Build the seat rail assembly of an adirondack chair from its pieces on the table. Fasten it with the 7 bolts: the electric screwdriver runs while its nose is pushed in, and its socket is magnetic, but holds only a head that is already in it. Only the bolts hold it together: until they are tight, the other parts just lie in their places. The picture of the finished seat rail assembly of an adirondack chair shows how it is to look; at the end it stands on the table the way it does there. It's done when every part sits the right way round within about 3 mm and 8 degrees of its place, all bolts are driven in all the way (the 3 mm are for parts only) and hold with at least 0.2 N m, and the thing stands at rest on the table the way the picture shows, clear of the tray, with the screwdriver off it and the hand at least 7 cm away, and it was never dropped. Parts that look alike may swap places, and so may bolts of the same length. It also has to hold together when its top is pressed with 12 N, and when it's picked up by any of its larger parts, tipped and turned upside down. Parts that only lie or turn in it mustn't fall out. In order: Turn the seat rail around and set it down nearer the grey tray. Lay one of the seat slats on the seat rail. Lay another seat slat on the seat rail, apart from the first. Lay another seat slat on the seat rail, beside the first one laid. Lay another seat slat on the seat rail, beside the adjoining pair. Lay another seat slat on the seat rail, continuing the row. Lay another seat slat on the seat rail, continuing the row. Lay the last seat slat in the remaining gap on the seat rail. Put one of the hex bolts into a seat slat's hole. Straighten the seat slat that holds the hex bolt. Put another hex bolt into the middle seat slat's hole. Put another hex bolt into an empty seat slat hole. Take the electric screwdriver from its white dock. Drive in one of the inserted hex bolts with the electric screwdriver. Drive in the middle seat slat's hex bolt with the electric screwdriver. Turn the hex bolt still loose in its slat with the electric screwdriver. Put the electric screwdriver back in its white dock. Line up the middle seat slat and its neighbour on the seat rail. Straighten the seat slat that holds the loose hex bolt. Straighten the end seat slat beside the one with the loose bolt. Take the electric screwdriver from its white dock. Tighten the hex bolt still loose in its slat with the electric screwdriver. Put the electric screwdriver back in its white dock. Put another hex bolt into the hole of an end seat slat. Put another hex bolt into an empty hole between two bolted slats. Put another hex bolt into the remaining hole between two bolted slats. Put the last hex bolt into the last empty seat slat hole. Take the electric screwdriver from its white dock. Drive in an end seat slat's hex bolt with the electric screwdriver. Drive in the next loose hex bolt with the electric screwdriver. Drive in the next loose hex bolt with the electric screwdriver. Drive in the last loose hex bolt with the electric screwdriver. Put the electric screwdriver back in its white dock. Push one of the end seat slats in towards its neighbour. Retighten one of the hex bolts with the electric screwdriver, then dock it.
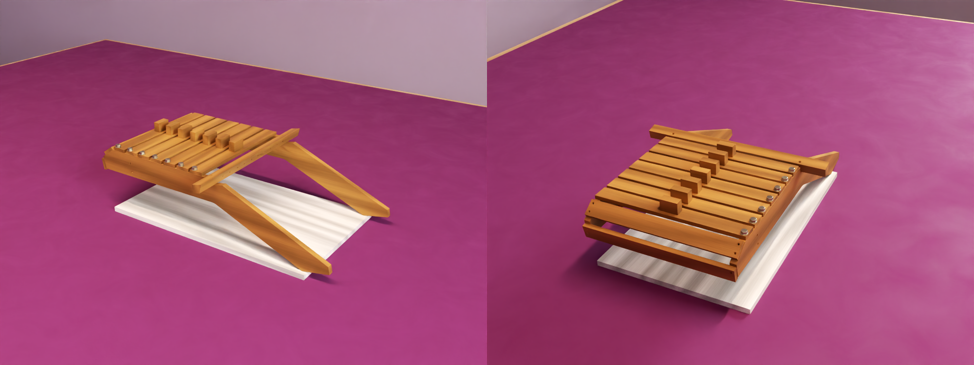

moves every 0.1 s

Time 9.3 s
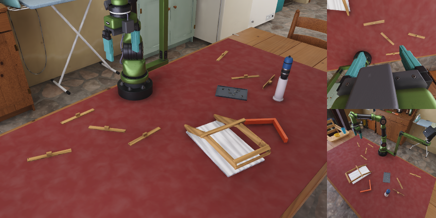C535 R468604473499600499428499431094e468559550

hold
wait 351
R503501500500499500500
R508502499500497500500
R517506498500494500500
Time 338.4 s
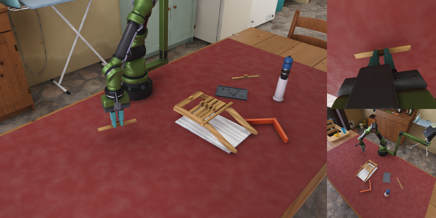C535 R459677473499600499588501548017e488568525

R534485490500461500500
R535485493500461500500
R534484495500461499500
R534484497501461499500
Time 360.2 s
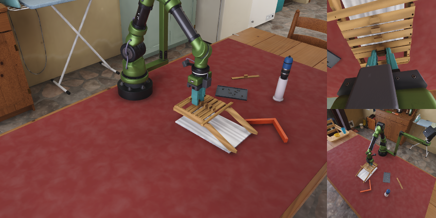C535 R537670501501600499431500428026e491563541

R500495501
R502489504500497500500
R505483508500492500500
R512480515500486500500
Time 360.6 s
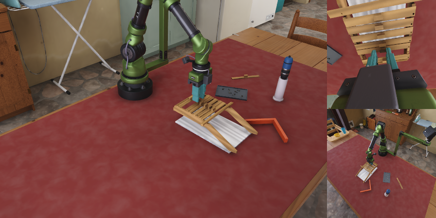C535 R538665503501600499435500424026e488562543

R519480523500480500506
R525484531500475500500
R529489537500471501500
R531494539500470501500
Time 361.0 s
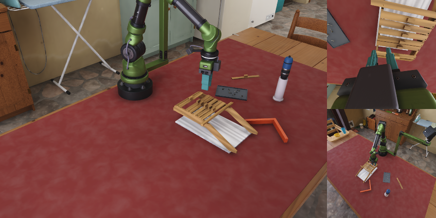C535 R548658515500600499465499406026e488562546

R532498539500469500500
R532503539500469499500
R532506540500469500500
R533508539501470500500
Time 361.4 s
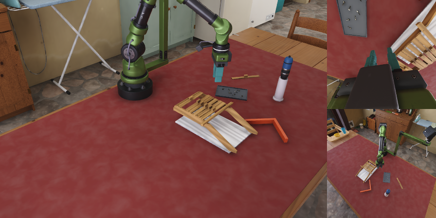C535 R562659532500600499510499401032e495564547

R533509538501470500500
R533512538500469499500
R533514539500469499500
R533515539500470500500
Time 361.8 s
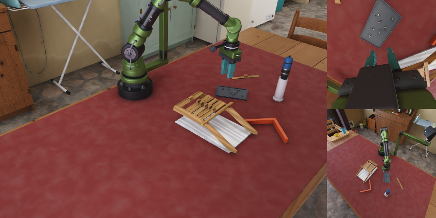C535 R576664549500600499553499415032e507570548

R532516538500470500500
R532517537501469499500
R534516536501469499500
R534515536500470499500
